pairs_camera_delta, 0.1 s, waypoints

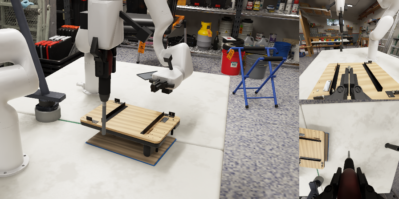R -104 -82 738, -5 92 40, -29 36 -88, 34. L 24 -49 1165, -50 32 -80, -86 -24 44, 2. Camera 610, 5 -91 -40

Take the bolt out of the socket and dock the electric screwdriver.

R: position x=-19 y=+24 z=-45 rotation rx=-0.1 ry=+1.9 rz=+0.9 grip=-34 | L: position x=+1 y=+0 z=-1 grip=-2
